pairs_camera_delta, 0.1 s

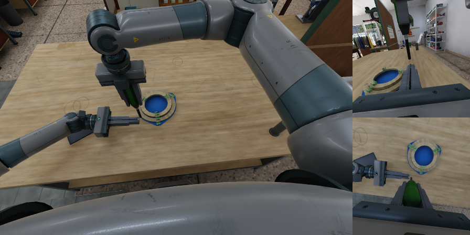R -155 -58 554, 0 49 87, 99 -10 6, 34. L -178 15 677, 99 -3 17, 11 86 -51, 2. Camera 680, 0 -50 -86

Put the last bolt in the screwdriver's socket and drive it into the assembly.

R: position x=+0 y=-1 z=-1 grip=-10 | L: position x=-1 y=-1 z=+0 rotation rx=-0.1 ry=-3.8 rz=+2.2 grip=-2
